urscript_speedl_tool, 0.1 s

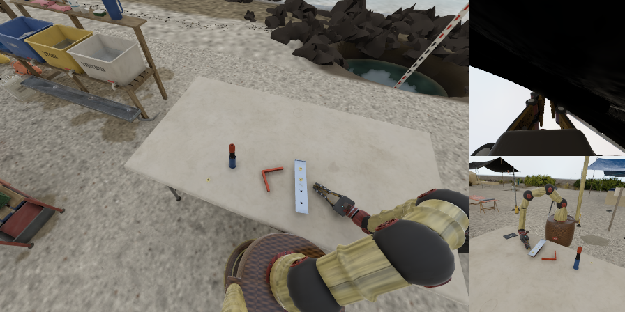R 461 930 374, -60 24 77, -61 49 -62, 9. Base. Camera 952, 0 85 53, 100 0 0

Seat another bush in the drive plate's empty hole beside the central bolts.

speedl(in_tool([0.004, 0.000, -0.002, 0.00, 0.00, 0.00]), a=5)
rq_move(240)
set_base([0.000, 0.000, 0.00])
